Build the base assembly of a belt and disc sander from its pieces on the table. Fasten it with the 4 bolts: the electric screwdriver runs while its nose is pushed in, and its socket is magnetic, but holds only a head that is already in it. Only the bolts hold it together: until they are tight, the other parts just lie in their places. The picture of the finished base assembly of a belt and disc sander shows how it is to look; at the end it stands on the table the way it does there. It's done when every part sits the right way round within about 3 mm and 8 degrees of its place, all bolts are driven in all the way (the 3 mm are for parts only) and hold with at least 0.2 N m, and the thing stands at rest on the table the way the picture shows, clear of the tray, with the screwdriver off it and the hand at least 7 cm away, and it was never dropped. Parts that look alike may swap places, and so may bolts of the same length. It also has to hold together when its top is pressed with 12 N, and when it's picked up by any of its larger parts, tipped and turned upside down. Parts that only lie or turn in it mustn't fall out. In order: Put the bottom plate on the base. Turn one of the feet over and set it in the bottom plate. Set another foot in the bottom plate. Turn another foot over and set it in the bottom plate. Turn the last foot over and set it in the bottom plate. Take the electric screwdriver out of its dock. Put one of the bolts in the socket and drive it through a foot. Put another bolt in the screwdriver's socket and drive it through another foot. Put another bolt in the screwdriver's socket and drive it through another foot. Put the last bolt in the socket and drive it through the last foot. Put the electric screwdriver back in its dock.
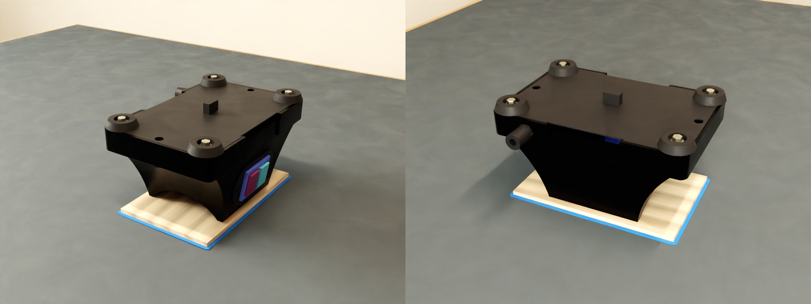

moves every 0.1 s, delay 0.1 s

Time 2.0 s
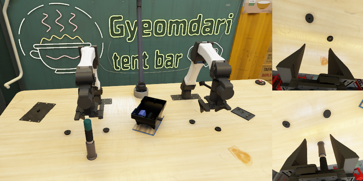C529 R445661465501600499599499511075 L592661483499600499599501513075

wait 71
R499500500
R494501501499503500500
R487503503499507501500
R473505506497514501500
R460507508496521502500
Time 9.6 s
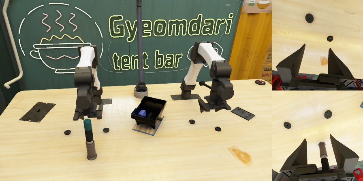C529 R442662467501600500600499507075 L592661483499600499599501513075

R448509510495527503500
R441511512494531503500
R438511514493533504500
R437511516493534504461
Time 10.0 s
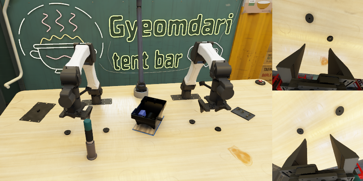C529 R425665472499600498598501479075 L592661483499600499599501513075

R437511518493534505500
R437512520493534505500
R438512522493534505500
R439511524493535506500
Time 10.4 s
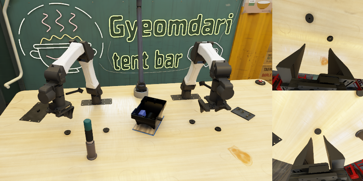C529 R406669480494600495585502447036 L592661483499600499599501513075

R439510526494535506500
R439510529494535506500
R440510532494534507500
R441510534495534507500
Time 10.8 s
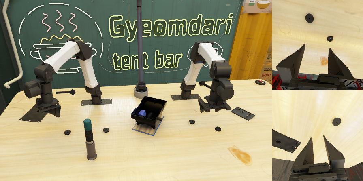C529 R388672489488599494561503421036 L592661483499600499599501513075

R443510534495533507500
R444510535495533508500
R445511538496533508500
R447512540496533508500
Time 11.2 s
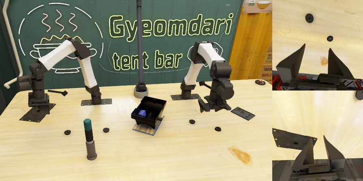C529 R372675501481598496532502405036 L592661483499600499599501513075

R448513542496532508500
R451513542497531508500
R456512539497527508500
R463510533498523508500
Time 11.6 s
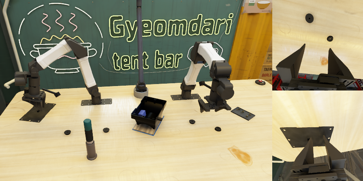C529 R359678513476597499505500400036 L592661483499600499599501513075

R471508525498518506500
R479505517499512504500
hold
hold
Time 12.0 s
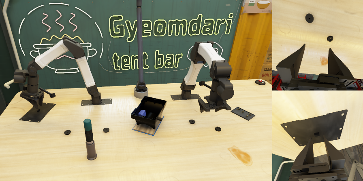C529 R351681522472596503487499401036 L592661483499600499599501513075

hold
R496500500500502502500
hold
hold
hold
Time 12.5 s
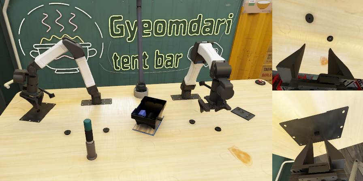C529 R350680522471596503486498401036 L592661483499600499599501513075

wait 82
R498501500500501500500
R498504501
R497508501501501498500
R497514501501501496500
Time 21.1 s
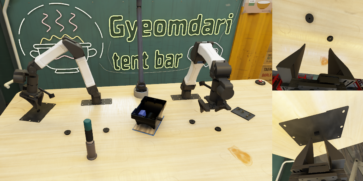C529 R350681522471596503486499401036 L592661483499600499599501513075

R496517501501501495500
R496516501501501495500
R497513501501501496500
R498509501501500497500
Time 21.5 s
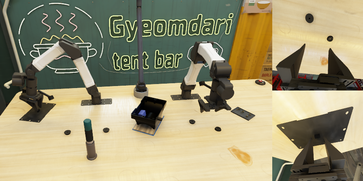C529 R350685522475597504485501401036 L592661483499600499599501513075

hold
R500503501500500498500
hold
hold
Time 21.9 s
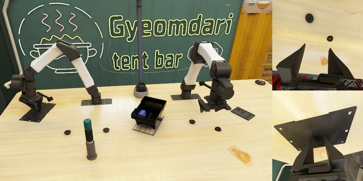C529 R349687522477597505485502401036 L592661483499600499599501513075

hold
hold
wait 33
R502501500500500499464
hold
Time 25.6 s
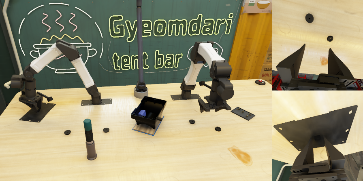C529 R349687522478597505485502401032 L592661483499600499599501513075

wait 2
R501500500
R501497499499500500500
R501493499499500502500
R501486498498500504500
R501481498498500506500
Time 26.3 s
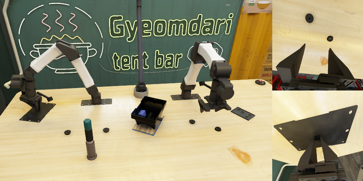C529 R349687522477597505485501401017 L592661483499600499599501513075

R499480498498500506500
R499484498498500505500
R499490499
hold
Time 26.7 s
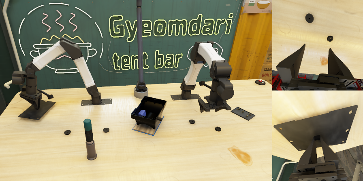C529 R349682522472596503485499401017 L592661483499600499599501513075

hold
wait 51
R500497498499499501500 L500501501
R503496494500497500500 L498504502499501500500
R509494488500493500500 L494509506498502500477
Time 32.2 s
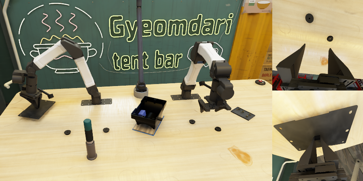C529 R349681522472596503485499401017 L592661483499600499599501513075

R519490477500486499500 L487518512496505500500
R529486468501479499500 L480527517494508500500
R538485460501473498500 L475536520493511501500
R545485457501469497500 L473540518491512501500
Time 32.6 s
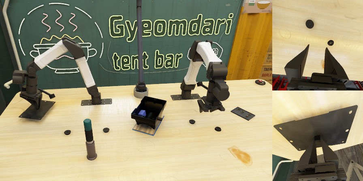C529 R353679516471596500495499400017 L589666489499600500600501510052

R551485457501467497500 L475539514489512501500
R554484458501466497500 L478535508489511502500
R556485460501466498500 L484526501489508502500
R556485462501466498500 L489519495491506502500
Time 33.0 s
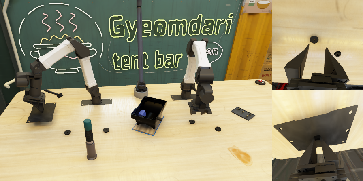C529 R368674501473596492529500404017 L580678499498600497600502497052

R557486465501466499500
R559487467501466499500 L496505491
R560487468501466499500
R562487469501465499500
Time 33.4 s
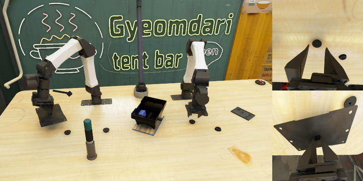C529 R385670489478596484560500420017 L578682498497600492600502494052

R562487471501465499500
R562485474500465500500
R563485477500465500500
R564485480500465500500
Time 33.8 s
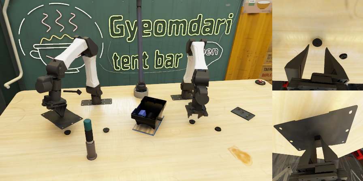C529 R405667479485596477584500445017 L578682497497600491600502494052

R566485483501465500500
R567485485500465500500
R567487487501466500500
R566489489501467500500
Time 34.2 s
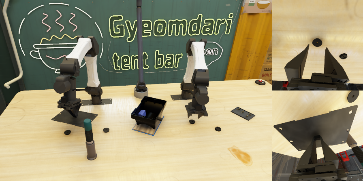C529 R425662473493596472598501478017 L578682497497600491600502494052

R565489492501467500500
R565489495501467500500
R566489498501467500500
R567490500501468500500
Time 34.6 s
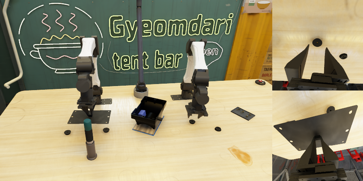C529 R446659470502596471599501511017 L578682497497600491600502494052

R567490502501468500500
R566490505500469500500
R565489507500469500500
R563489510500470501500
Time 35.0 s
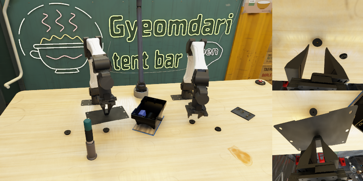C529 R467656470511596473591501542017 L578682497497600491600502494052

R564490513500470501500
R564492517501470501500
R562495522501470501500
R558497525502472501500
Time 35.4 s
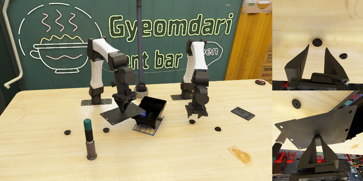C529 R485653473517595475577503564017 L578682497497600491600502494052

R549500527502476502500
R539502526502480502500
R526504522502486502500
R515505516502490502500
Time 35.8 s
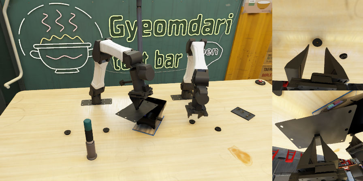C529 R503653482522596482557502582017 L578682497497600491600502494052

R508503509
hold
hold
hold
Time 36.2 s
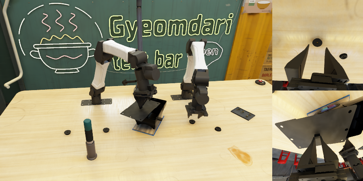C529 R506654485522596484552502585017 L578682497497600491600502494052

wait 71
R501500501
R503501503501498500500
R506502507502497501500
R512504512504495502500
R517505517505493502500
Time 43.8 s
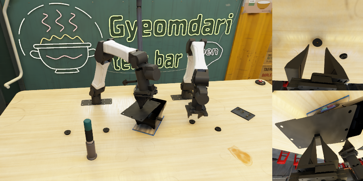C529 R507655486521597486550502586017 L578682497497600491600502494052

R520506522506492502500
R521506525505491502500
R521505525504492502500
R519504523503493501500
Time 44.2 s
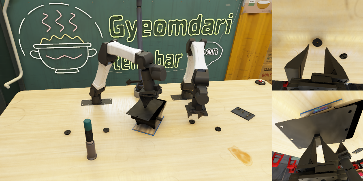C529 R513657491520597491544500590017 L578682497497600491600502494052

R515503518502495501500
R511502513502496500500
R508501508501498500500
R505500504500499500500
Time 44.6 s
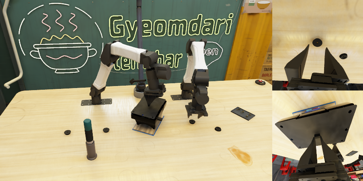C529 R517658497520598493537499593017 L578682497497600491600502494052

hold
R501500501500500500500
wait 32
R501501500
R502502500
R502503500 L499500499499501500500
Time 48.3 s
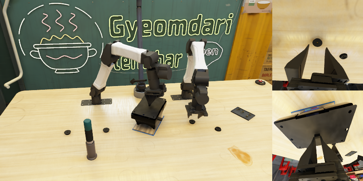C529 R518658497520598493537499593017 L578682497497600491600503494052

R503503499
R503503498
R503503497
R504501497498501498500
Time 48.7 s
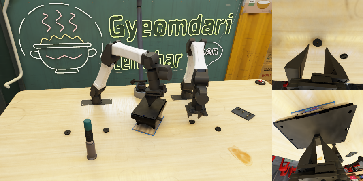C529 R518659497519598494537499593017 L578682497497600491600502494052

R506499496497501497500
R508498496497501496500
R510496495496501495500
R508496494
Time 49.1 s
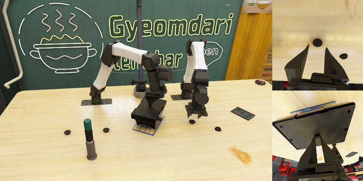C529 R519659497520598493537499593017 L578682497497600491600502494052

R504497495497500495500
R501498495
R499498496
R498498494497500498500
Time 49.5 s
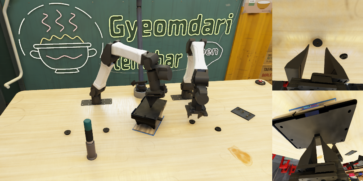C529 R519659496523597491537500593017 L578682497497600491600502494052

R496498492496500500500
R494498490495500501500
R493498488494500503500
R493498487
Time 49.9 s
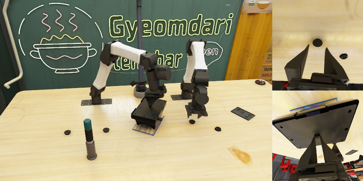C529 R518660495523597490538501593017 L578682497497600491600502494052

R494498488
R495498489
R496499491494500502500
R497499492
R497499492493500503500
R498500496496500502500
R499501501499500502519
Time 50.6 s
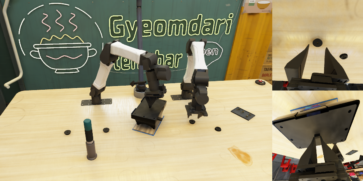C529 R518660495522597489538501593017 L578682497497600491600502494052

R499502502
hold
hold
hold
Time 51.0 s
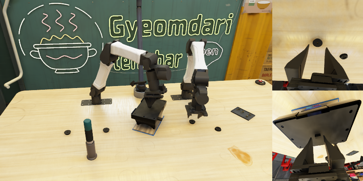C529 R518660495521597489537502593036 L578682497497600491600502494052

hold
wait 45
R499503500
R500506500500501500491
R500506500
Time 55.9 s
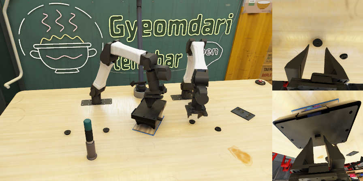C529 R518661496521597489537502593030 L578682498497600491600502494052

hold
hold
hold
hold
R502499499499501499473
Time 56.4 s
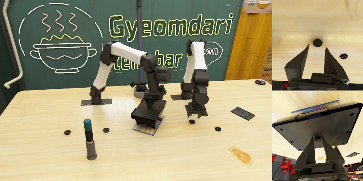C529 R518662496521597490537502593027 L578682498497600491600502494052

hold
hold
hold
hold
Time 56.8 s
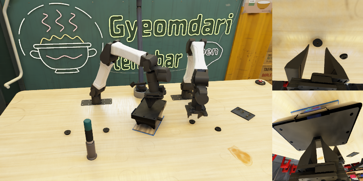C529 R518662496521597490537502593017 L578682498497600491600502494052

R501498498
R501496498499500499500
R501494498499500498500
R500491499
R500491499499500497500
R500491500
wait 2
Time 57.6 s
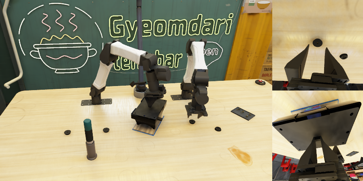C529 R518660496522597489538502593017 L578682498497600491600502494052

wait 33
R500498501500500500500
R499498502501500500500
R498498503502500501500
R498498504503500501500
R498498505504500501500
R497500506504500502500
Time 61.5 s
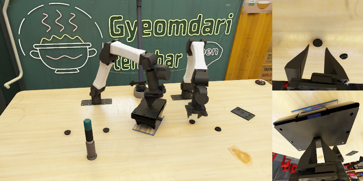C529 R518660496522597490537501593017 L578682498497600491600502494052

R497500507505500502500
R497501506
R498501504503500502500
hold
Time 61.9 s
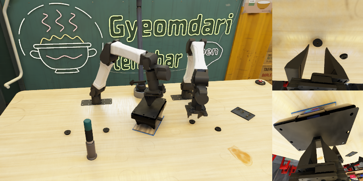C529 R517660497520598493537499593017 L578682498497600491600502494052

hold
hold
hold
hold
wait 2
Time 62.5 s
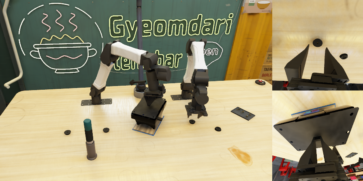C529 R517660498519598493537499593017 L578682498497600491600502494052

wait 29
R501501502
R502502502
R503503502
R503504501
R502504500
R502504500
R504503499
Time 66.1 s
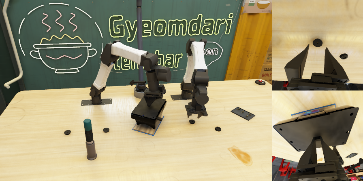C529 R517661498518598494537499593017 L578682498497600491600502494052

R507501498499501497500
R509500496
R512499496498501496500
R511499495498501496500
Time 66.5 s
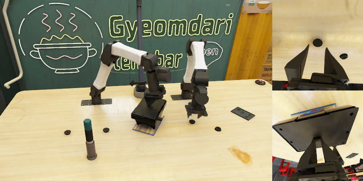C529 R518661497519598493537499593017 L578682498497600491600502494052

R510499496
R509499495498500495500
R507499494
R505499494498499495500
R504499495
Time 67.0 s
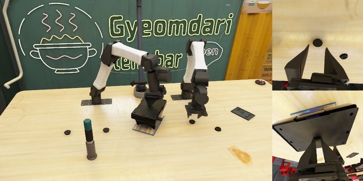C529 R518661497520598493538499593017 L578682498497600491600502494052

R502499493497499496500
R501499491496499498500
R498499488495499500500
R496499487494499501500
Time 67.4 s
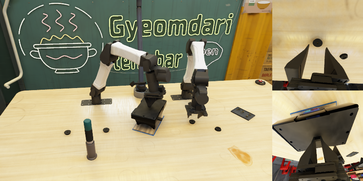C529 R517662496521597492538499592017 L578682498497600491600502494052

R495499487
R496499488494499501500
R497498489494500501500
R499498490
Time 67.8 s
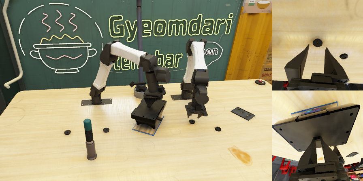C529 R517662496520598491538500593017 L578682498497600491600502494052

R499499491
R499499491493501501500
R500500495495501501500
R501501500498501500519
R501501501499501500500
R501500501500501500500
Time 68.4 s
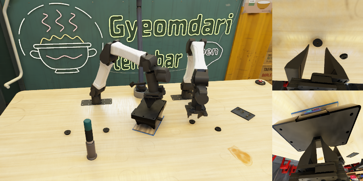C529 R517662496520598490537502593032 L578682498497600491600502494052

hold
hold
hold
R500500500
hold
